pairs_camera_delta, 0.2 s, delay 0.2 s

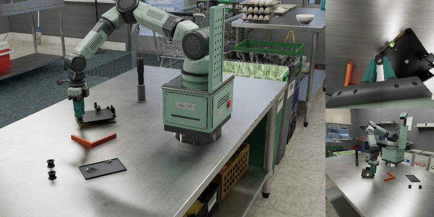R -359 19 1811, 2 94 35, 22 -35 91, 22. Camera 713, -2 -94 -35

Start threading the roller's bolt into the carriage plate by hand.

position x=+0 y=+3 z=+1 rotation rx=+0.0 ry=+0.1 rz=+0.0
